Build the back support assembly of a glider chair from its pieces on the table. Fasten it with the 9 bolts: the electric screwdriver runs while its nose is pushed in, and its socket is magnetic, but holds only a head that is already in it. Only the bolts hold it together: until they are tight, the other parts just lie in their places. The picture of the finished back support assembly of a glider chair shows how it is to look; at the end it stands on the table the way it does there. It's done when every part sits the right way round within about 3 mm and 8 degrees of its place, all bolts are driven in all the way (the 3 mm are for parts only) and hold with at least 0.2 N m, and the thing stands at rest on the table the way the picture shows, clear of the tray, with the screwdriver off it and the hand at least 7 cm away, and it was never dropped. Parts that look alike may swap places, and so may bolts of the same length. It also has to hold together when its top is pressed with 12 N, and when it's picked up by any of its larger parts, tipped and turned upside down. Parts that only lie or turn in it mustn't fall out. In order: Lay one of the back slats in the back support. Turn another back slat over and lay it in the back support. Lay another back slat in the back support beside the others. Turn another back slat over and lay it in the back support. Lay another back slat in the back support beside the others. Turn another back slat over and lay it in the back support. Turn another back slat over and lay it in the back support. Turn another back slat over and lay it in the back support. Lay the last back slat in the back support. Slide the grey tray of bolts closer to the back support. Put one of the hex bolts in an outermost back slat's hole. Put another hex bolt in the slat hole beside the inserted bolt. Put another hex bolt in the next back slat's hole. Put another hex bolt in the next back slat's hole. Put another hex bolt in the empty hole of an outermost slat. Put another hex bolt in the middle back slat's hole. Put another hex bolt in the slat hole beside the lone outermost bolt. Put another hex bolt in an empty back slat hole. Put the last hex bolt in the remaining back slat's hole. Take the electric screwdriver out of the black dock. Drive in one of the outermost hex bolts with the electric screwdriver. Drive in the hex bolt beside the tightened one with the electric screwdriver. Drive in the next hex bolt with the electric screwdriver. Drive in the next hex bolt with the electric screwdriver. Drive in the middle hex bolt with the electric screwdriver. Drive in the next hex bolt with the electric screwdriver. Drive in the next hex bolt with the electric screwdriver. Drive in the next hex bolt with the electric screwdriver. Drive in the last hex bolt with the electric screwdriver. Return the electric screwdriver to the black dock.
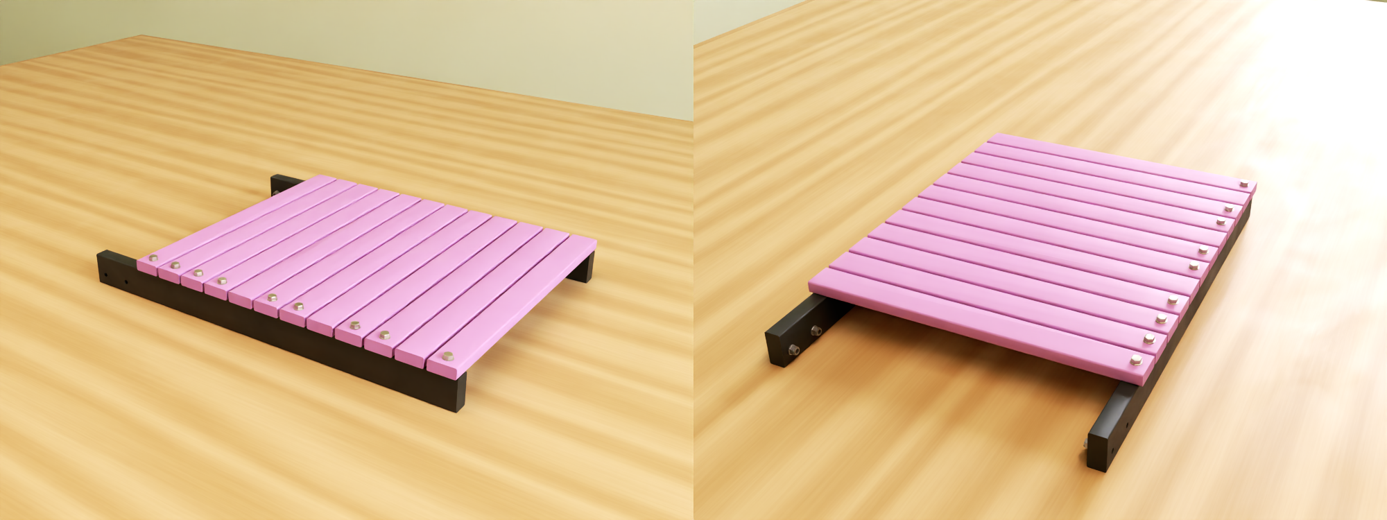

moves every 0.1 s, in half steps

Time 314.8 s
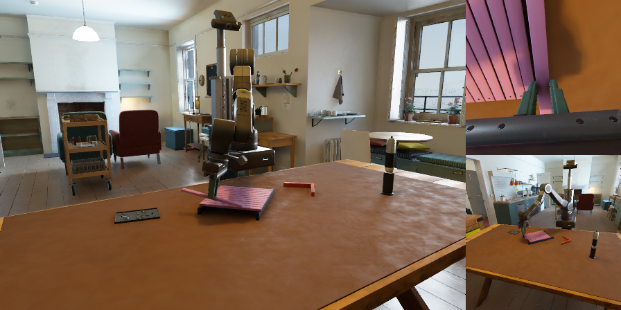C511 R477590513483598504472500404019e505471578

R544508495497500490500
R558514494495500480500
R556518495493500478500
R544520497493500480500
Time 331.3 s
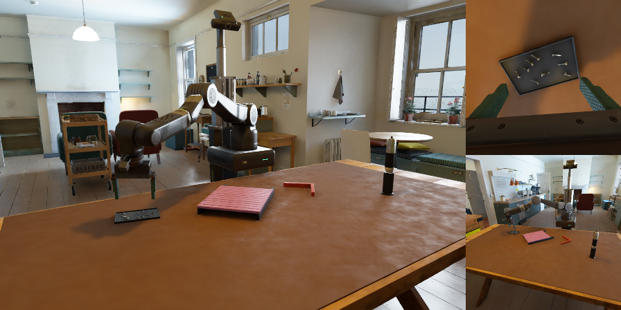C511 R410590512495598517400495496110e465502574

R500510508488566507500
R500514508488568507500
R502514508486568505500
R500516506488568505500
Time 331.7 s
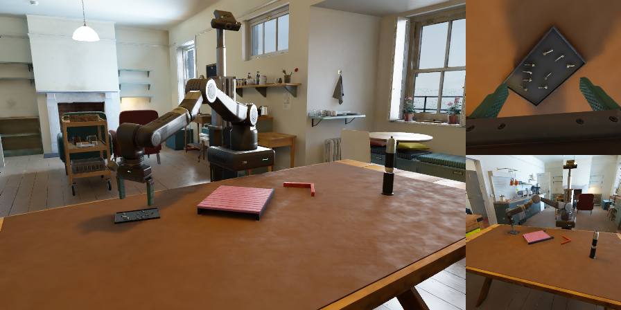C511 R411593513497599510411493545110e464498575

R500518508488568503500
R500524508490568501500
R500522506490564501500
R500524504492556500500
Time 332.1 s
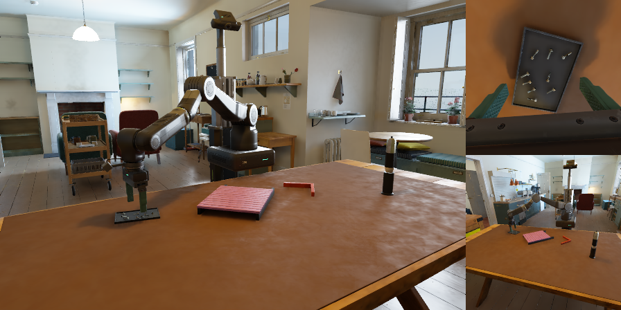C511 R410598514499600503444497583110e462496577

R500522504494546500500
R500520502496534500500
R500518502496522500500
R500516502498510500500
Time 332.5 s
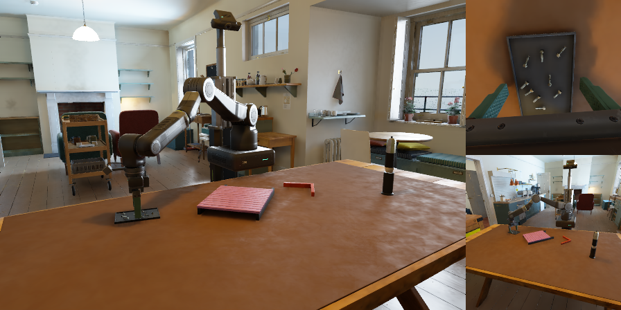C511 R410603514499600500468500595110e462498577

R500514502
R502514502
R502512504500500500489
hold
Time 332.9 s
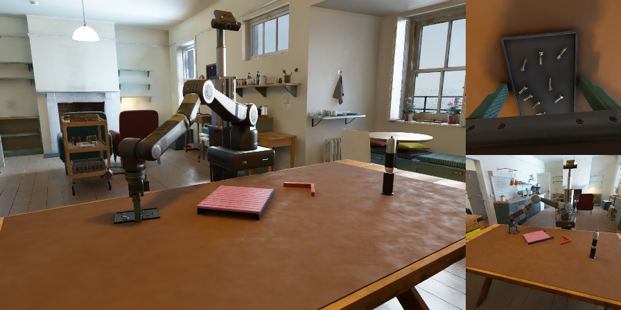C511 R410606514499600500469500595110e461500576

hold
hold
hold
hold
hold
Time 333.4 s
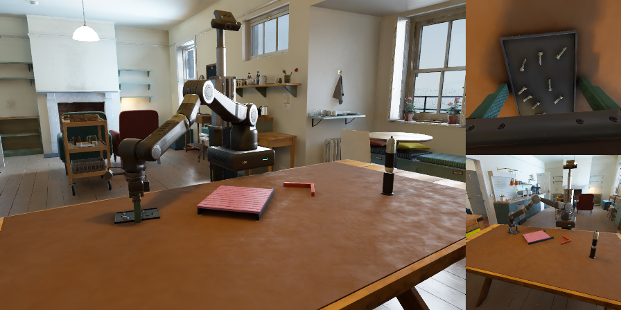C511 R410606514499600500469500595100e461500576

hold
R500498502498500500460
R500498502498500500460
R500498502500500500490
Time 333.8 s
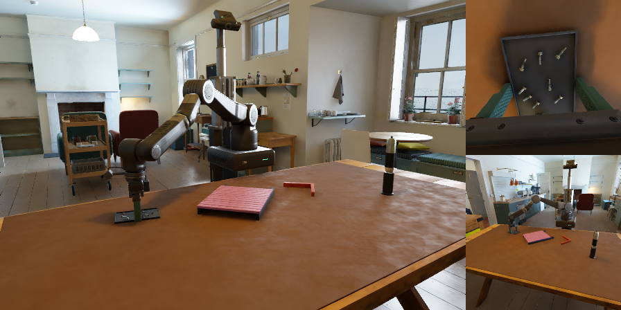C511 R410606514499600499469500595096e461500576

R500498502500500500490
R500498502498500500490
hold
hold
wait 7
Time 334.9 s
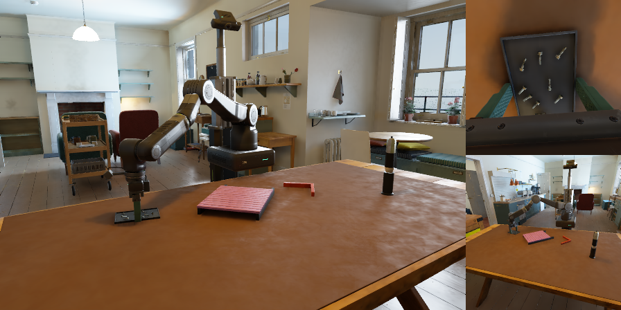C511 R410606514499600499469500595096e461500576

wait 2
R500494500
R500490500500498500500
R500486502500496500500
R502484506498494500500
R505484510498494500500
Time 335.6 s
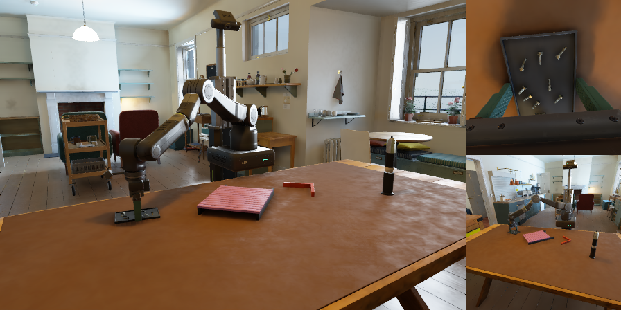C511 R410606514499600499467500594096e461499576

R505482510500492500500
R507484512500492500500
R507488512500490500500
R507490516500488500500
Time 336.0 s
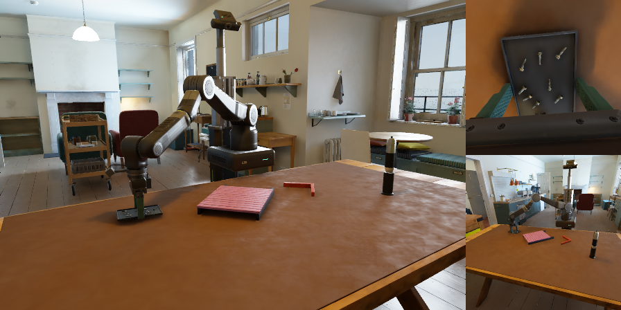C511 R412604516499600499461500592096e462495577

R507492518500486500500
R507492520500484500500
R509492521500482500500
R511490521500480500500
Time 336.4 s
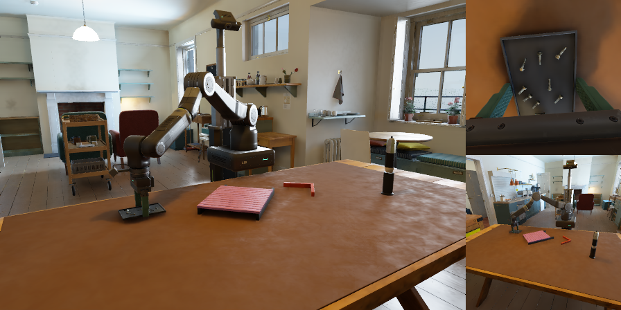C511 R413604520500600499450500586096e462492578

R511490523500478500500
R514492525500478500500
R514492525500476500500
R516492527500474500500
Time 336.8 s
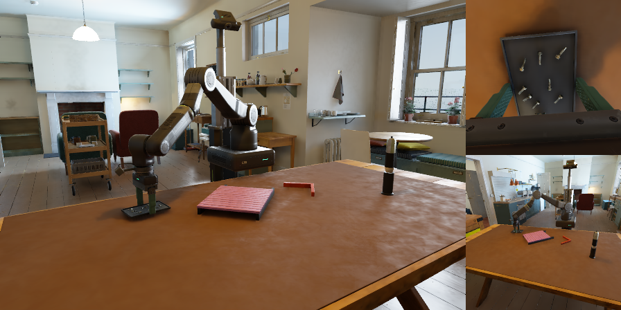C511 R416604525500600500436500577096e463487580

R516492531500472500500
R516492535500470500500
R518492537500468500500
R518492537500468500500
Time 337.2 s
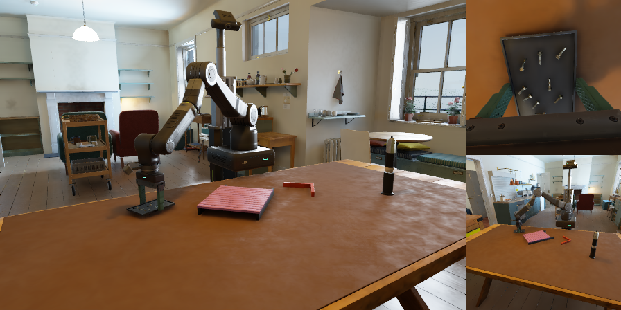C511 R419604531500600499420500560096e464481582

R520494537500466500500
R518492537500466500500
R518492539500466500500
R518492539500464500500
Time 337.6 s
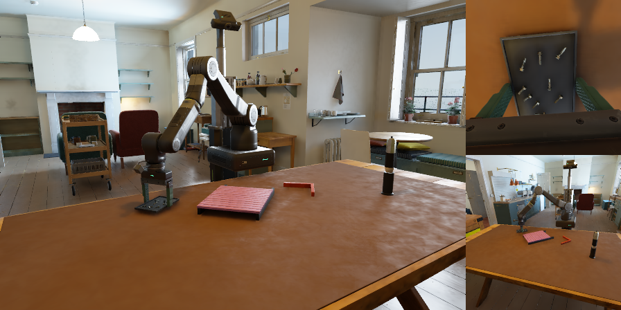C511 R423604538500600499409500540096e466476585

R520494537500464500500
R520492537500464500500
R520492537500464500500
R520494539502466500500
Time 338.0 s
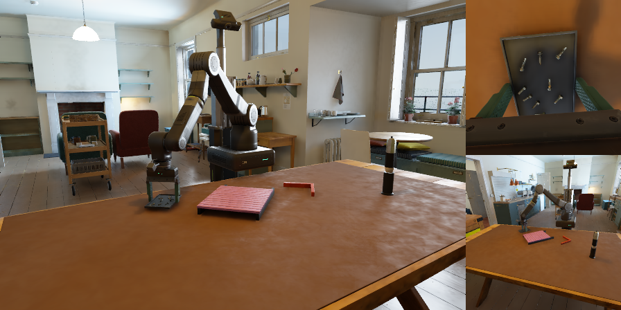C511 R427604546500600499401500510096e467472587

R520494539500466500500
R520494539500464500500
R520494539500466500500
R518494537500466500500
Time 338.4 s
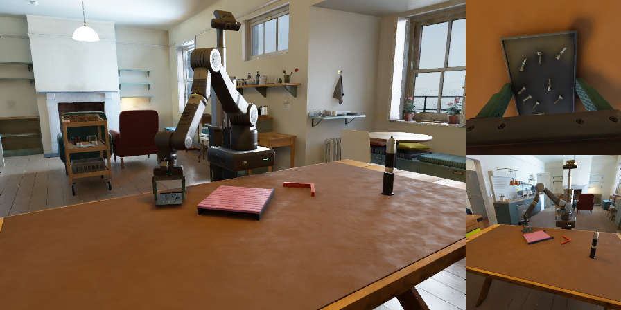C511 R431605554500600499401499484096e468468589

R518492537500468500500
R518492533500470500500
R518490531500470500500
R516492529502472500500
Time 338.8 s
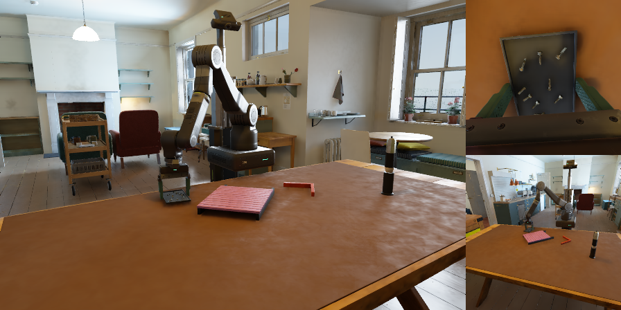C511 R435604561500600499408499461096e469464591

R514492527500474500500
R512492525500476500500
R512492525500478500500
R511494521500480500500
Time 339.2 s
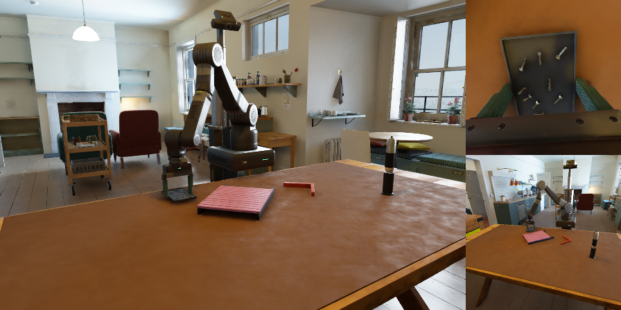C511 R438604566500600500417500444096e470462593

R511494521500482500500
R511492519500484500500
R509492517500484500500
R507494516500486500500
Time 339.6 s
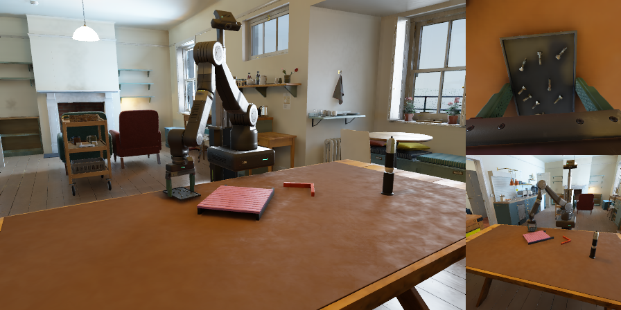C511 R440604570500600500425500434096e471461594

R507494514500488500500
R507494512500490500500
R506494508500492500500
R504496508500494500500
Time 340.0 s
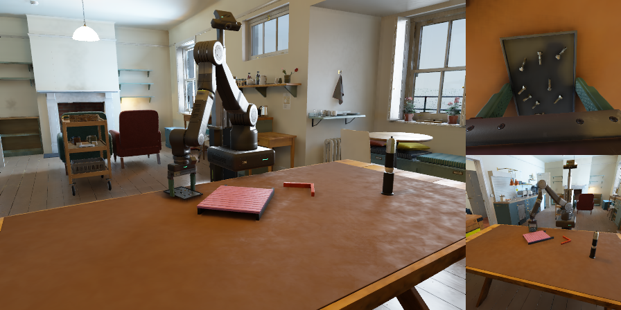C511 R441605572500600500430500428096e471461594

R504498506500494500500
R502500506
R502506506500496500514
hold
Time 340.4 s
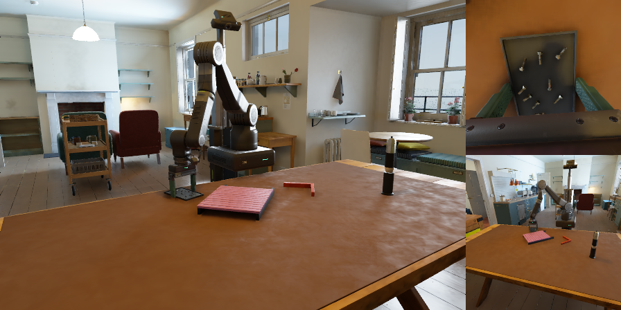C511 R441606573500600500433500426096e471462593

hold
hold
hold
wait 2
R502500502
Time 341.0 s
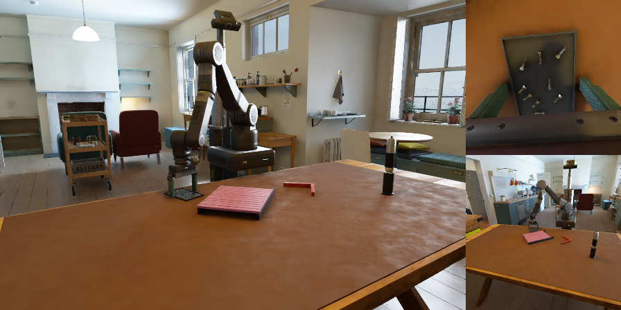C511 R441606573500600500433500426110e471461593

hold
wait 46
R500498502
R498486502500502500500
R498474500504504500460
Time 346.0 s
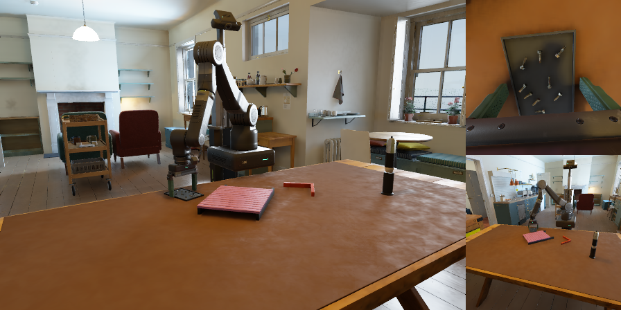C511 R441604573500600501432500426110e471461594

R496470496520514503460
R491472491535526508460
R487478487545534513500
R485482487551536519460
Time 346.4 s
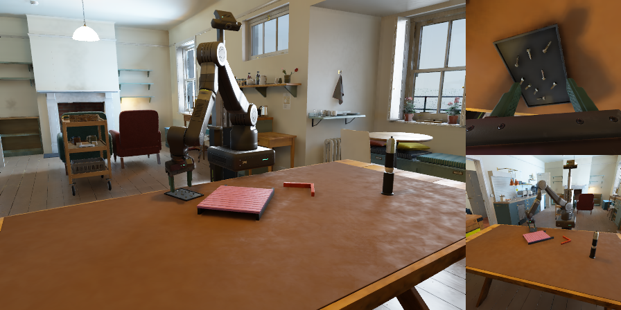C511 R439599571496596527419513443070e474462591

R483488485553538523460
R483492483554536527460
R485496487552534529460
R489496491548530529500
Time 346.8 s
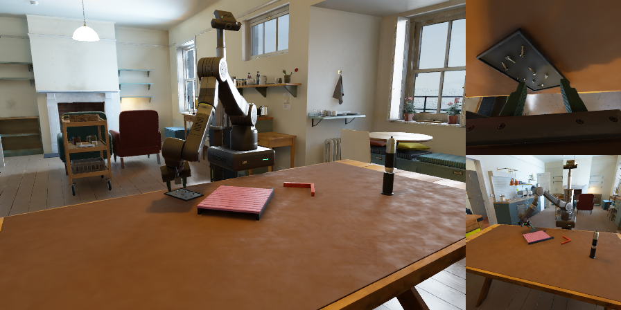C511 R436597568491577563405511472040e475478579

R494498494542524528468
R496502498534518524500
R498502502523512517500
R500502504515508511500
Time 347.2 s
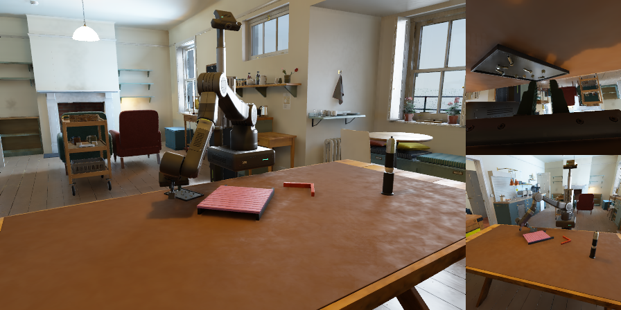C511 R435598567489560579401501486019e475493572

R500500504508504506500
hold
hold
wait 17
R500500504500500500494
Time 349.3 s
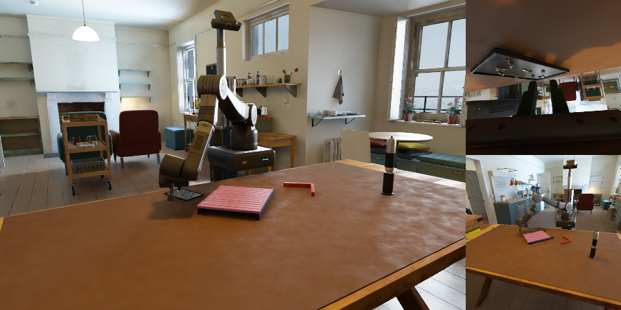C511 R435598567489558581401500487019e475496571

R500502508500498500500
R499506514
R497510520500496500500
R497514522500492500500
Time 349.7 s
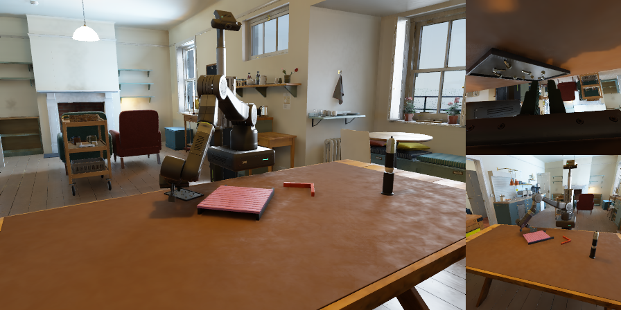C511 R434599569488558581401500485013e475496571

R497512520500490500500
R499512516
R499512514498496500500
R499510510
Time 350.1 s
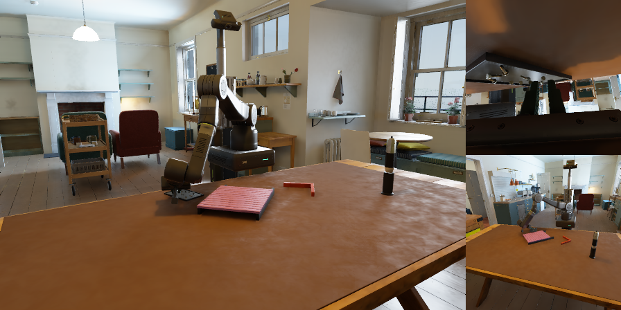C511 R434602573484558580402500480013e475496571

R500506506
R500506504
hold
R498502502
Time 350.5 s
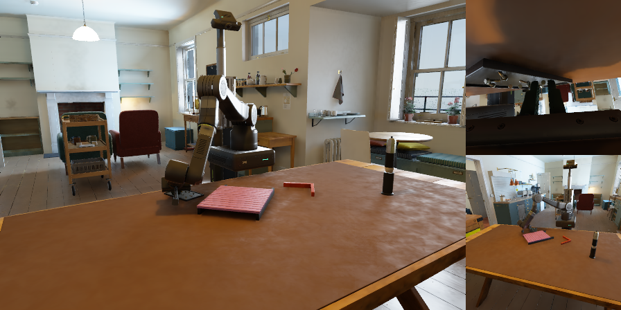C511 R434604573483558580402500480013e475496571

R500502504500500500496
hold
hold
R500502502500500500505
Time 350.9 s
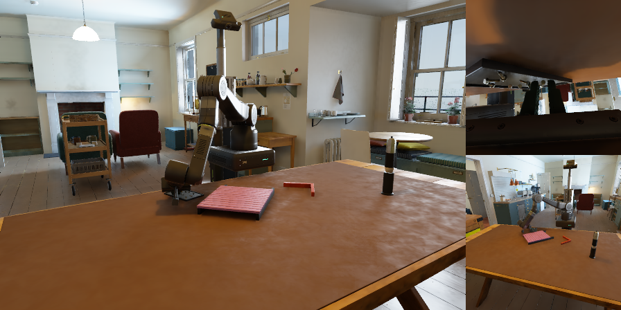C511 R434604573483558580402500480010e475496571

R500502502500500500490
hold
hold
hold
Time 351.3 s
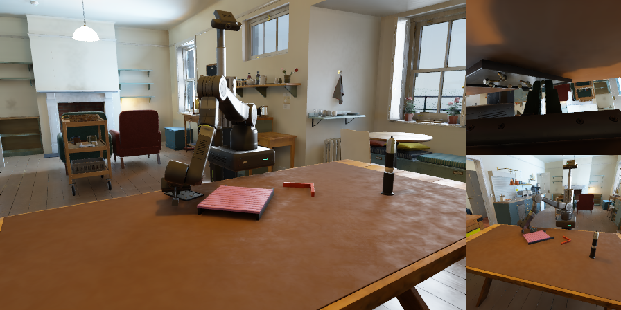C511 R434604573483557580402500480006e475497571

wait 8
R502498500496500498500
R504488494494498496500
R511478483489494489500
R522474467480486475500
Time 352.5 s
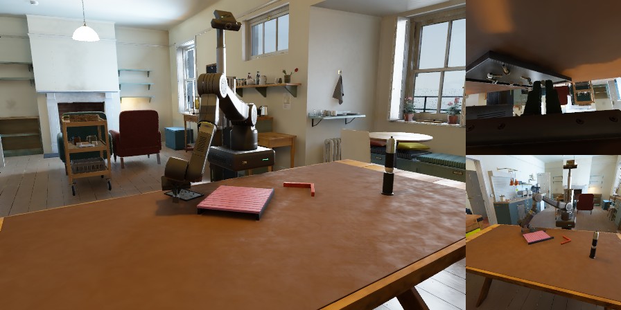C511 R434602571484561578403503478006e476493572

R533474450470478464500
R544474433461470458500
R553476421457464457500
R557478408457460459500
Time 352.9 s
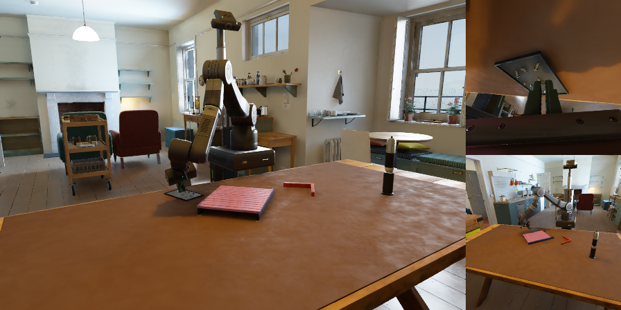C511 R443597557491582556414521454006e481480577

R556480404458458463500
R558482400456456467500
R558484402454454469500
R556484406454454473500
